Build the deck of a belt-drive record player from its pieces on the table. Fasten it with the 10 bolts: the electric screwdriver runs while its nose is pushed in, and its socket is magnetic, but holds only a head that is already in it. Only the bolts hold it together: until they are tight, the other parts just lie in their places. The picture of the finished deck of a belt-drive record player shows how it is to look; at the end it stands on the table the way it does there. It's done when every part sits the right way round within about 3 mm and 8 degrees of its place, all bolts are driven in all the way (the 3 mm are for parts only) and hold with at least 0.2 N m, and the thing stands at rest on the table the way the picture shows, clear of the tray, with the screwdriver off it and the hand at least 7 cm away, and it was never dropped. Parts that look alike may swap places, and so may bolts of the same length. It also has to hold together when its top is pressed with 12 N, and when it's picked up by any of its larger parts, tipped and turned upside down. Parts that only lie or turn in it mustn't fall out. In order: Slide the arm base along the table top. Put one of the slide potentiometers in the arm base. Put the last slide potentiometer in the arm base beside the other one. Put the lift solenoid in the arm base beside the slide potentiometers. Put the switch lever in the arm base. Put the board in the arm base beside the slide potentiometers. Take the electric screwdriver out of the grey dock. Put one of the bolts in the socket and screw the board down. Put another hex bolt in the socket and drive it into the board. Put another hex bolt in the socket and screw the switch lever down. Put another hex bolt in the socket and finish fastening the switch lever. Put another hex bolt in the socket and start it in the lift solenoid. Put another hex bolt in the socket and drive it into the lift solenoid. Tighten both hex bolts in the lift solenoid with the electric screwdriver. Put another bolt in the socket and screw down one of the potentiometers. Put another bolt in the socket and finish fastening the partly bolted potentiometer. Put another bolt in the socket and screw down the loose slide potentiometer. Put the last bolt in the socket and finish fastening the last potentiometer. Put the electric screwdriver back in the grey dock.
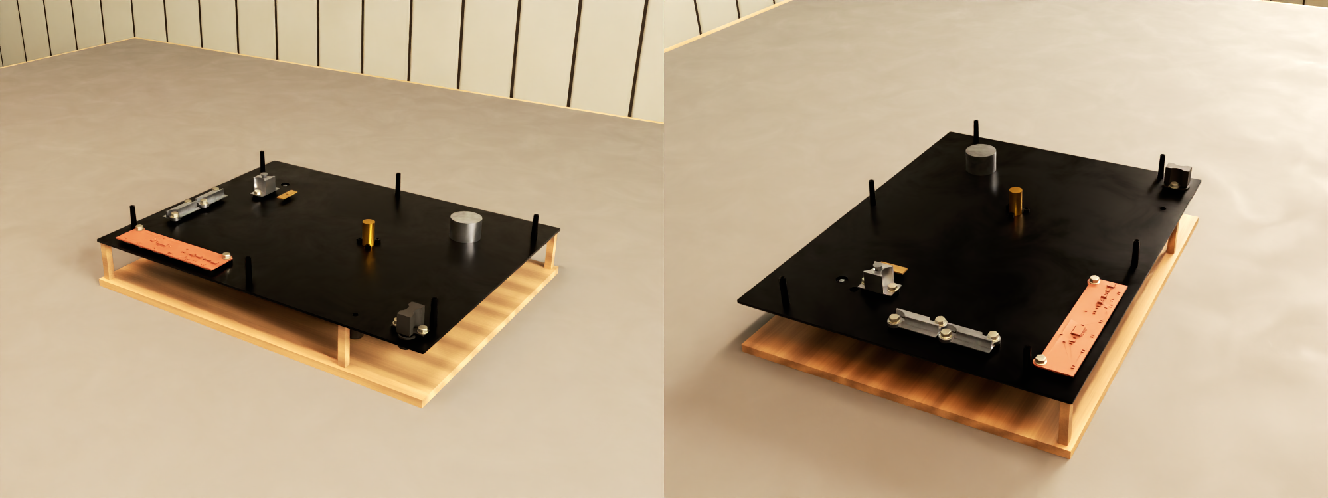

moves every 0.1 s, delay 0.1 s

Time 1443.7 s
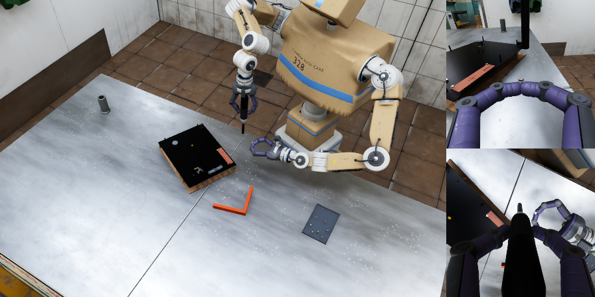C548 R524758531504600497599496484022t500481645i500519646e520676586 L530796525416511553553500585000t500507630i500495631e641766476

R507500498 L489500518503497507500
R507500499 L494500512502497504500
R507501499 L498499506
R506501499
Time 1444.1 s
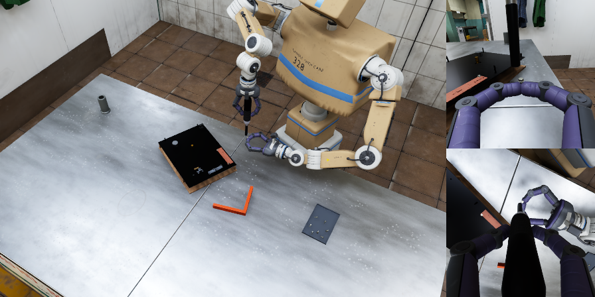C548 R527759530504600497599496484022t500481645i500519646e521677585 L527796530413504550550500587000t500507630i500495631e639770482

R503500500
hold
hold
hold
hold
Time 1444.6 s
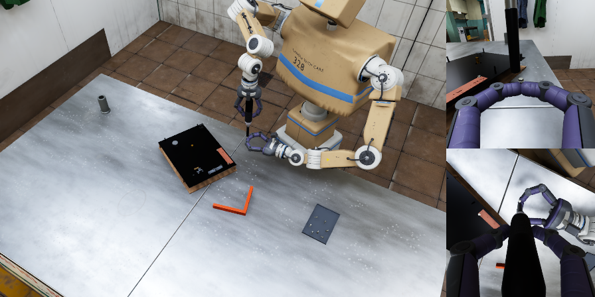C548 R527759529504600497599496484022t500481645i500519646e521677584 L527796530413504550550500587000t500507630i500495631e639770482

hold
hold
hold
hold
hold
hold
hold
hold
hold
hold
hold
hold
hold
hold
hold
hold
hold
hold
hold
hold
hold
hold
hold
hold
hold
hold
hold
hold
hold
hold
hold
hold
hold
hold
hold
hold
hold
hold
hold
hold
hold
hold
hold
hold
hold
hold
hold
hold
hold
hold
hold
hold
hold
hold
Lt500497499
hold
hold
Li500505496
hold
hold
Li500506496
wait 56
R501498502
R501500504500501501500
R501502506500502501500
R501503506500502500500
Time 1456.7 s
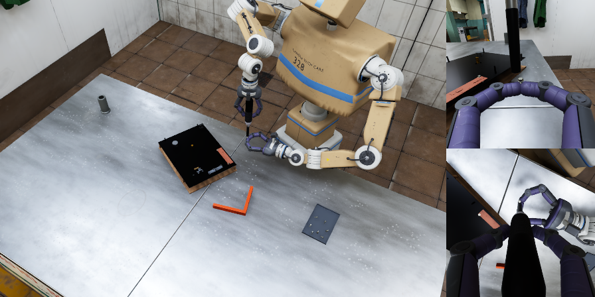C548 R527760530503600497598497483022t500481645i500519646e521677585 L527796530413504550550500587000t500507630i500495631e639770482

R501503503
R501501502
hold
R501498502
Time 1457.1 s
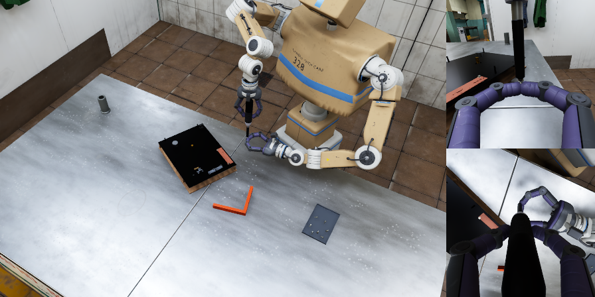C548 R528761531503600497598496482022t500481645i500519646e520678585 L527796530413504550550500587000t500507630i500495631e639770482

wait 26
Li500505497
hold
hold
R500499501
R500500501
hold
R500499501
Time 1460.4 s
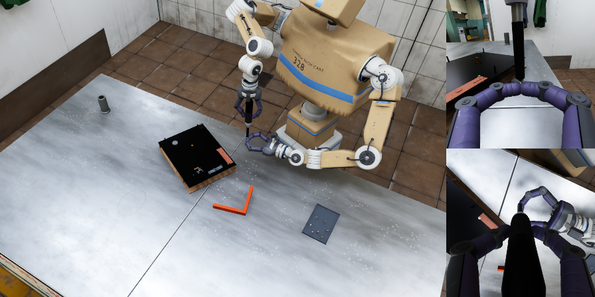C548 R527762531503600497598496482022t500481645i500519646e520678585 L527796530413504550550500587000t500507630i500495631e639770482

R500499502
R500500502
R500500502
R500498502
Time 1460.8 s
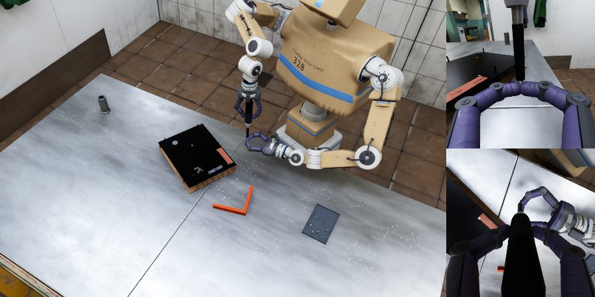C548 R527762531503600497598496482022t500481645i500520646e519679585 L527796530413504550550500587000t500507630i500495631e639770482

hold
R501498502
R501498502
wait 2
Lt500497498
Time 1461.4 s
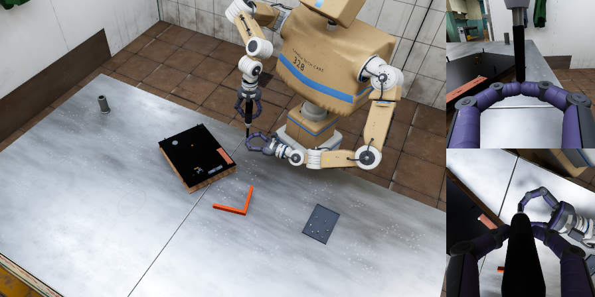C548 R527762531503600497598496482022t500481645i500520646e519679585 L527796530413504550550500587000t500507630i500495631e639770482

R500498502500498500500
R500498502500496500500
R500498502500498500500
R501498502500504500500
R501499502500508500500
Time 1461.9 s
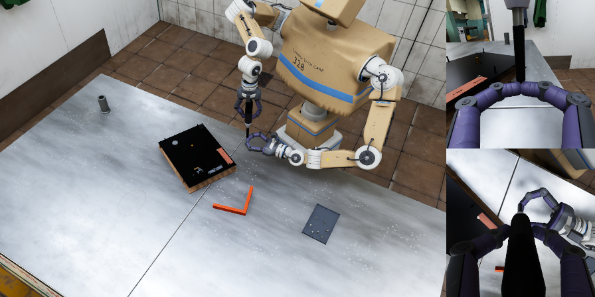C548 R527762531504600497599496484022t500481645i500520646e519679585 L527796530413504550550500587000t500507630i500495631e639770482

R501499502500509500500
R501499502500509500500
R500499502500510500500
Re503498500
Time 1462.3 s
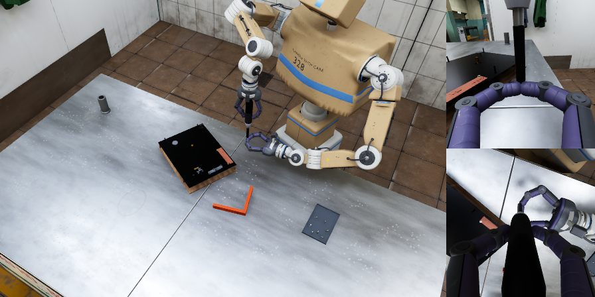C548 R528763531503600497596496471022t500481645i500519646e518680585 L527796530413504550550500587000t500507630i500495631e639770482

R501498502500498500500
R501498502500494501500 Li500506496
R500498501500493501500 Lt500496497i500507495
R500498501500495500500 Lt500497498i500505497
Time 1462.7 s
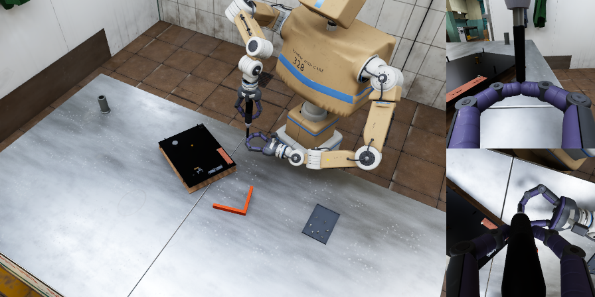C548 R528763531503600497596497473022t500481645i500520646e520678585 L527796530413504550550500587000t500507630i500495631e639771482

Rt500528486
R500498502500499500500
hold
hold
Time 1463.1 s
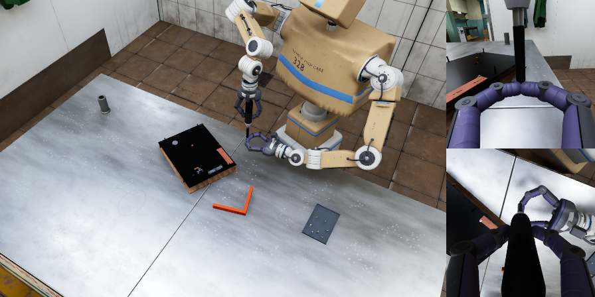C548 R527762531503600497597496477022t500481645i500520646e519678585 L527796530413504550550500587000t500507630i500495631e639771482

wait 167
Lt500497497
hold
hold
hold
Li500504498
hold
hold
hold
hold
hold
hold
hold
hold
hold
hold
hold
hold
hold
hold
hold
hold
hold
hold
hold
hold
hold
hold
hold
hold
hold
hold
hold
hold
hold
hold
hold
hold
hold
hold
hold
hold
hold
hold
hold
hold
hold
Lt500498499i500503499
Lt500499500i500501500
Lt500502500i500498500
Lt500504500i500496500
Lt500507500i500492499
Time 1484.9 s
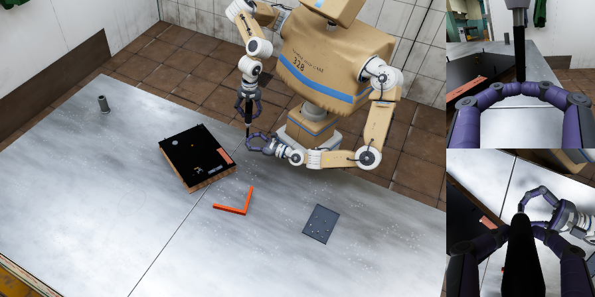C548 R527763531503600497597496477022t500481645i500520646e519678585 L527796530413504550550500587000t500508630i500495631e639771482

Lt500505500i500493500
Lt500502500
hold
hold
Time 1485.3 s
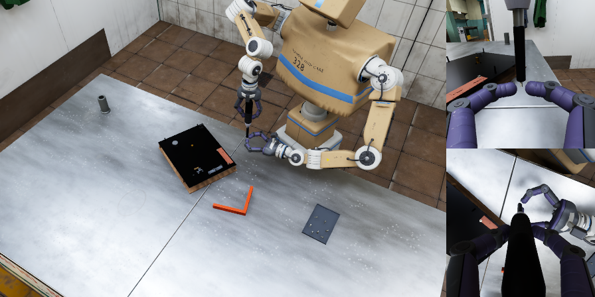C548 R527763531503600497597496477022t500481645i500519646e520678585 L527796530413504550550500587009t500513630i500487631e639771482

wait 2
R501497501
R501494501 L501498501
R501490502 L503498500
R499489503500501500500 L504496498
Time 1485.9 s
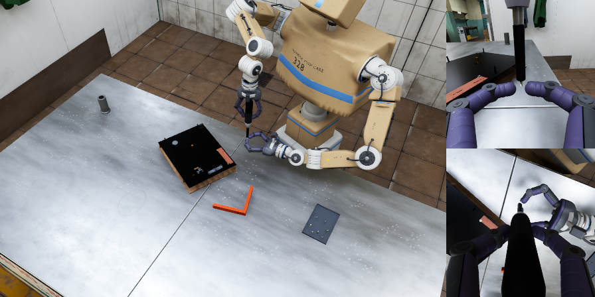C548 R528761531503600497597496477022t500481645i500519646e520677586 L527796530413504550550500587009t500513630i500487631e639770482

R494493505500502500500 L504489497498500500500
R489497507500504500500 L506485493494500498500
R486499509500505500500e493498507 L516488480486501496500
R485499510500506500500 L526493471480503494500
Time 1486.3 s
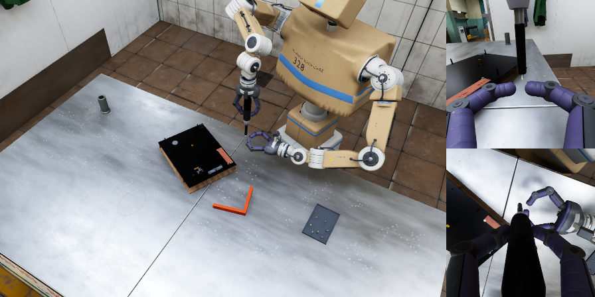C548 R524760533503600497596496473022t500481645i500519646e518676588 L530792526413509549550505587009t500513630i500487631e643765475

R483498510500507500500 L530495466476504493500
R480499512500507500500 L531496464474505492500t500501500
R479500513500507500500 L531497463474507492500
R480500514500508501500 L531497462475508492500e515458478
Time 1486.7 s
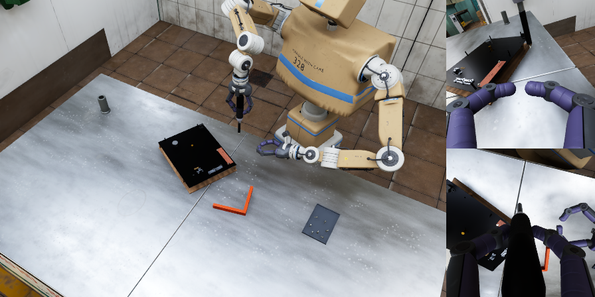C548 R518760536503600497593496465022t500481645i500519646e515676591 L541792513417531547555526580010t500513630i500487631e650754466

R480500514500508501500 L532498460475509491500
R480500513500507500500 L532498461476511491500
R479500512500507500500 L530497462477512490500
R479499512500508500500 L529495462477513489500
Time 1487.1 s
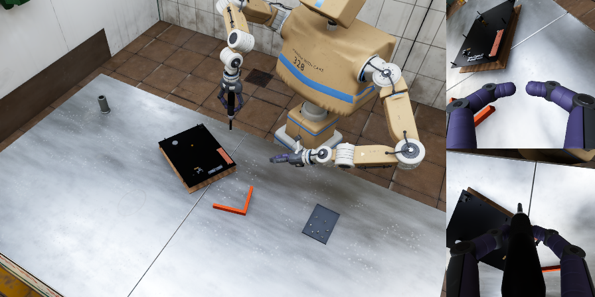C548 R508761542502600497588496453022t500481645i500519646e509677597 L556792493429558540569546555010t500514630i500487631e659735457

R480500513500508500500 L530495461477514489500
R480500514500508500500 L531497462478515489500
R480499514500507501500 L531499462480515488500
R480498514500507501500 L530498461481516487500i500499500
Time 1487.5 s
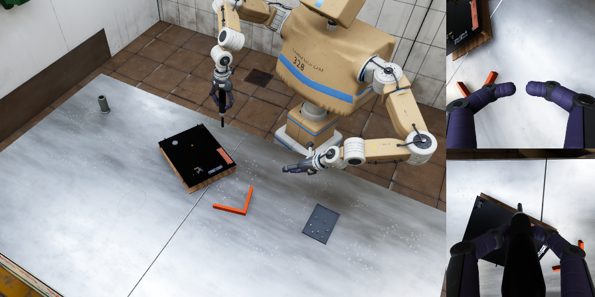C548 R501762546502600497583496444022t500481645i500519646e506678600 L567791478443576531582549528010t500514630i500487631e660726455

R479498513500508500500 L529496460481517486500e485478496
R479499512500508500500 L529495462482518486500
R480500512500507500500 L530496462483519485500e481479497
R480500513500507501500e496501505 L530498463485519485500e479475498
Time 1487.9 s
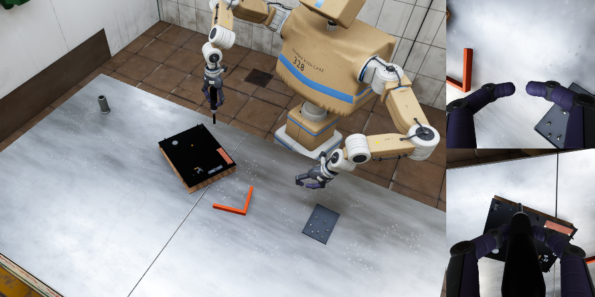C548 R491762551501600496575497434022t500481645i500519646e503680605 L581790458467593518593535491011t500514630i500486631e656716454

R480500514500508501500 L530498462486519484500e476472500
R481499512500507501500 L527501465487518485500t500501500e475473501
R483503512500507500500 L524509469490515486500e475483502
R485502511500506500500 L518516475492512489500
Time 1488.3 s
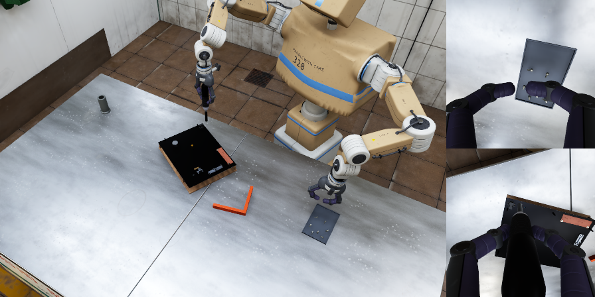C548 R482763556500600497568497427022t500481645i500519646e501680608 L593792442490599506591512461012t500515630i500486631e648706454

R488503510500504500500 L512525485495508493500
R492502506499503501500 L506528493497504496500
R497506504 L505525498
R499505503500501500500 L502516500
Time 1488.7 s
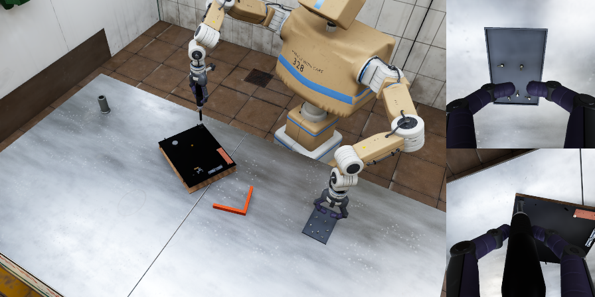C548 R477765559500600496563497423022t500481645i500519646e500683610 L598803435500600500587501451012t500515630i500486631e643711454

hold
L500500501
hold
hold
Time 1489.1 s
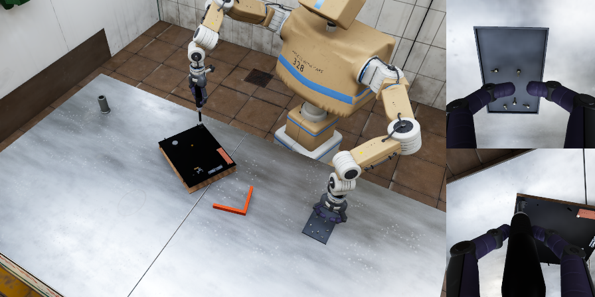C548 R477766559500600496563497422022t500481645i500519646e499683610 L598806435500600500587500451012t500515630i500486631e643712454

hold
hold
hold
hold
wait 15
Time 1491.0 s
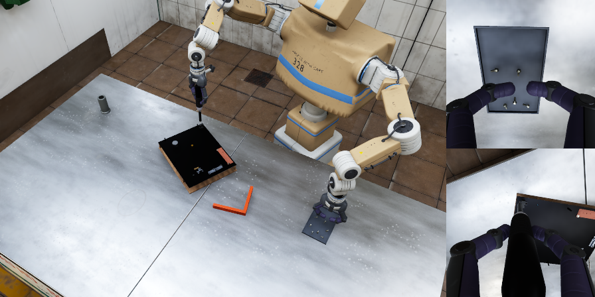C548 R477766559500600496563497422022t500481645i500519646e499683610 L598806435499600500587500452012t500515630i500486631e643712454

hold
hold
hold
hold
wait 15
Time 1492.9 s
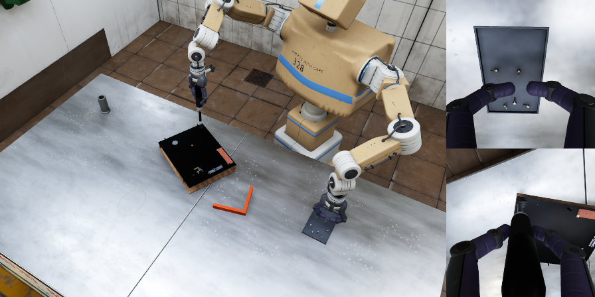C548 R477766559500600496563497422022t500481645i500519646e499683610 L598806435499600500587500452012t500515630i500486631e643712454

hold
hold
hold
hold
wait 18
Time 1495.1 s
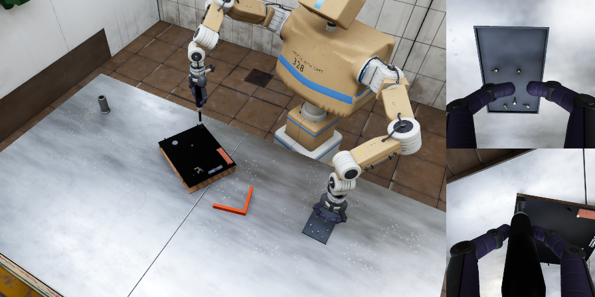C548 R477766559500600496563497422022t500481645i500519646e499683610 L598806435499600500587500452012t500515630i500486631e643712454

hold
hold
hold
hold
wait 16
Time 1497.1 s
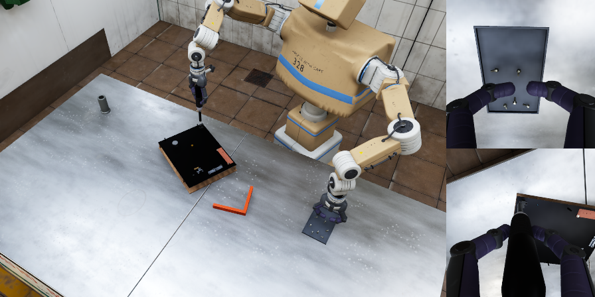C548 R477766559500600496563497422022t500481645i500519646e499683610 L598806435499600500587500452012t500515630i500486631e643712454

hold
hold
hold
hold
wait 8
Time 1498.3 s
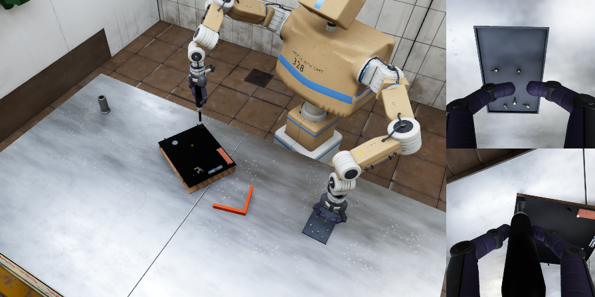C548 R477766559500600496563497422022t500481645i500519646e499683610 L598806435499600500587500452012t500515630i500486631e643712454

hold
hold
hold
hold
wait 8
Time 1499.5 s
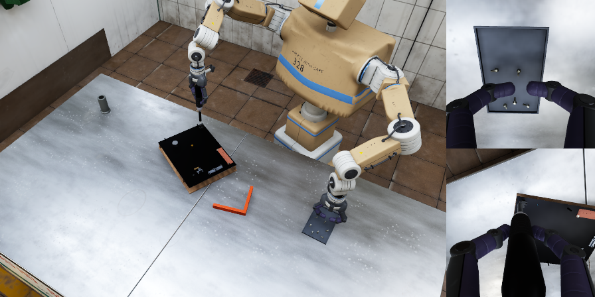C548 R477766559500600496563497422022t500481645i500519646e499683610 L598806435499600500587500452012t500515630i500486631e643712454

hold
hold
hold
hold
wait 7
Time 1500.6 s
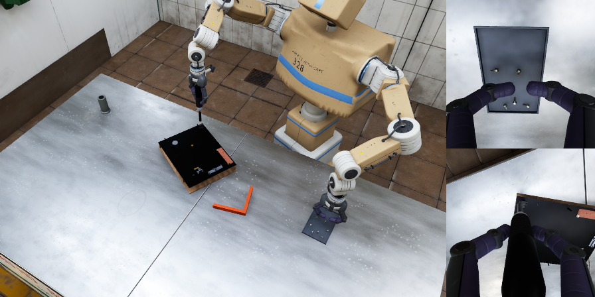C548 R477766559500600496563497422022t500481645i500519646e499683610 L598806435499600500587500452012t500515630i500486631e643712454

hold
hold
hold
hold
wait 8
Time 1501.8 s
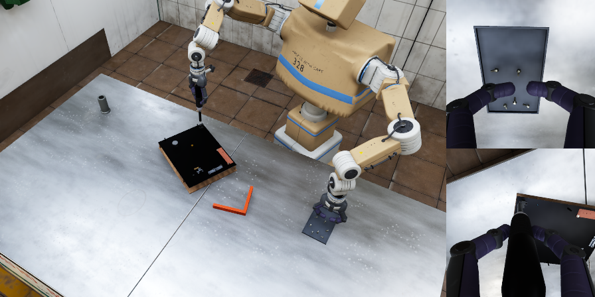C548 R477766559500600496563497422022t500481645i500519646e499683610 L598806435499600500587500452012t500515630i500486631e643712454

hold
hold
hold
hold
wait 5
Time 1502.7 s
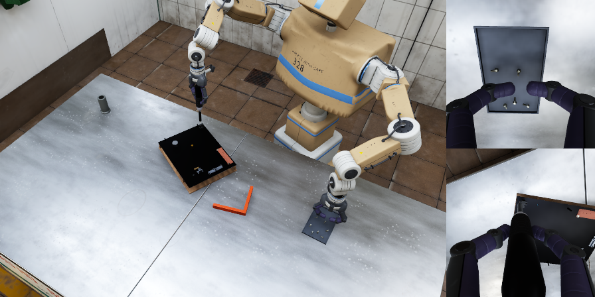C548 R477766559500600496563497422022t500481645i500519646e499683610 L598806435499600500587500452012t500515630i500486631e643712454

hold
hold
hold
hold
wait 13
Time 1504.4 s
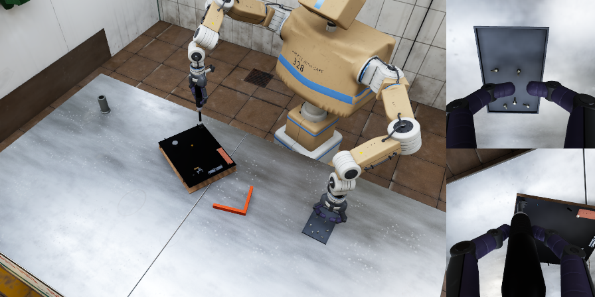C548 R477766559500600496563497422022t500481645i500519646e499683610 L598806435499600500587500452012t500515630i500486631e643712454

hold
hold
hold
hold
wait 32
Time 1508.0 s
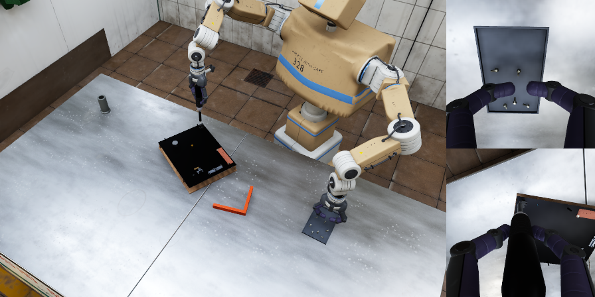C548 R477766559500600496563497422022t500481645i500519646e499683610 L598806435499600500587500452012t500515630i500486631e643712454

hold
hold
hold
hold
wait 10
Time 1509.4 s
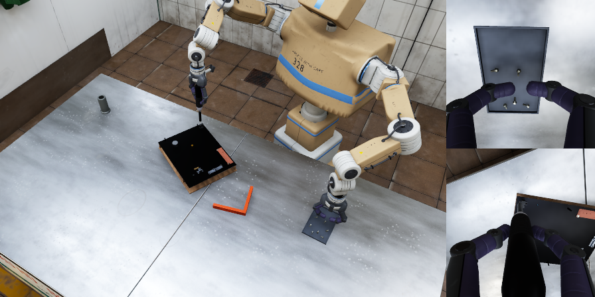C548 R477766559500600496563497422022t500481645i500519646e499683610 L598806435499600500587500452012t500515630i500486631e643712454

hold
hold
hold
hold
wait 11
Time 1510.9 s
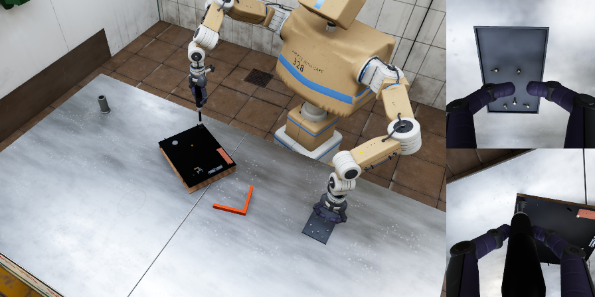C548 R477766559500600496563497422022t500481645i500519646e499683610 L598806435499600500587500452012t500515630i500486631e643712454

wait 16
Ri500460476
hold
hold
hold
hold
hold
hold
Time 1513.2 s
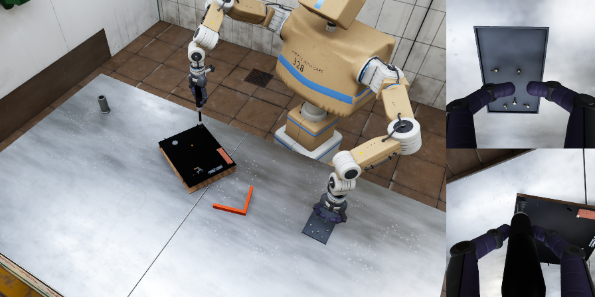C548 R477766559500600496563497422022t500481645i500519646e499683610 L598806435499600500587500452012t500515630i500486631e643712454

hold
hold
hold
hold
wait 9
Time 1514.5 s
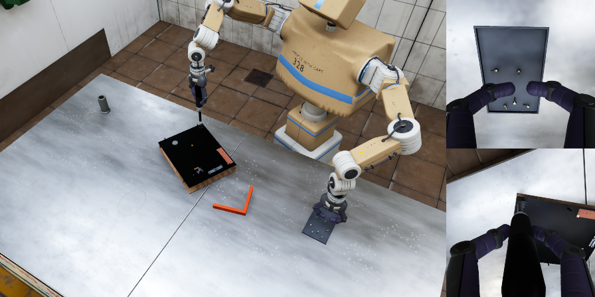C548 R477766559500600496563497422022t500481645i500519646e499683610 L598806435499600500587500452012t500515630i500486631e643712454

hold
hold
hold
hold
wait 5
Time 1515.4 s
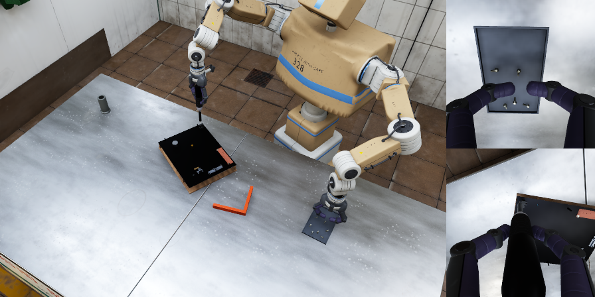C548 R477766559500600496563497422022t500481645i500519646e499683610 L598806435499600500587500452012t500515630i500486631e643712454

hold
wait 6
R499500501500500499500
R497503501
R497505501500500499500
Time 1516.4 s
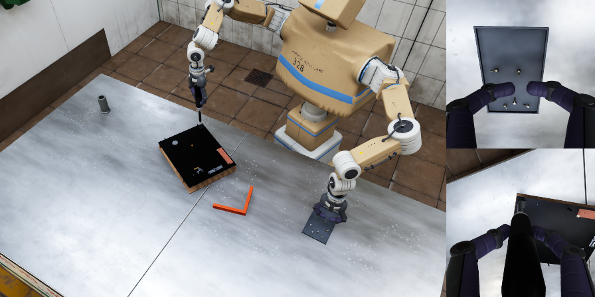C548 R476767559501600496563497422022t500481645i500519646e499684609 L598806435499600500587500452012t500515630i500486631e643712454

R498506502500500499500
R500504502
hold
R501498502
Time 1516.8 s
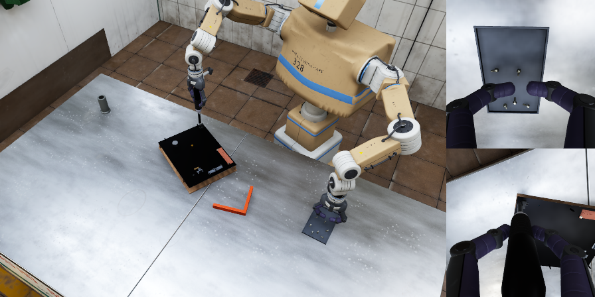C548 R476770559502600497563496422022t500481645i500519646e499686608 L598806435499600500587500452012t500515630i500486631e643712454

hold
hold
hold
hold
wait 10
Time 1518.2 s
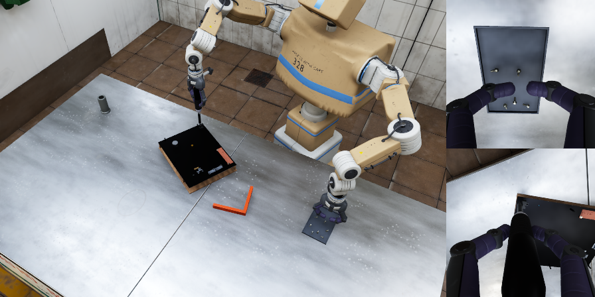C548 R476770559502600497563496422022t500481645i500519646e499686608 L598806435499600500587500452012t500515630i500486631e643712454

hold
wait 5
R501500502
R501501502
hold
